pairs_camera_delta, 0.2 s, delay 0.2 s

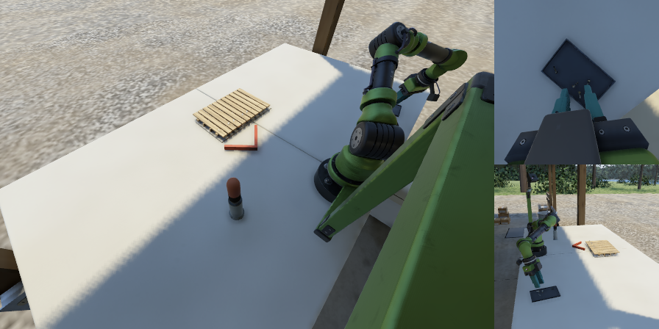R 682 -295 816, -9 30 95, 96 -22 16, 30. Camera 1297, 0 -59 -80

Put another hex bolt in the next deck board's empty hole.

position x=+1 y=+6 z=+10 rotation rx=+4.5 ry=-0.9 rz=+1.1
